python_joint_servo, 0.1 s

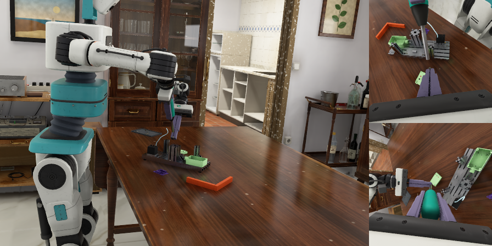R joints 86 21 -95 111 -109 50 -69, 405 112 974, 16 58 -80, -21 -77 -60, 37. L joints 66 57 -89 84 -61 65 -92, 434 217 841, -16 -59 -79, -97 26 0, 2. Torso joints 409. Base. Camera 319 -1539 1292, 9 97 -21, 99 -8 7
right.servo_j([1.493, 0.371, -1.660, 1.943, -1.908, 0.877, -1.202])
right.gripper.move(0.037)
left.servo_j([1.145, 0.986, -1.554, 1.458, -1.064, 1.139, -1.607])
left.gripper.move(0.002)
torso.move(0.409)
base.move(0.000, 0.000, 0.000)

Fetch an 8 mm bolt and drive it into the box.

right.servo_j([1.456, 0.341, -1.681, 1.904, -1.952, 0.855, -1.200])
right.gripper.move(0.000)
left.servo_j([1.145, 0.987, -1.554, 1.460, -1.064, 1.138, -1.606])
left.gripper.move(0.000)
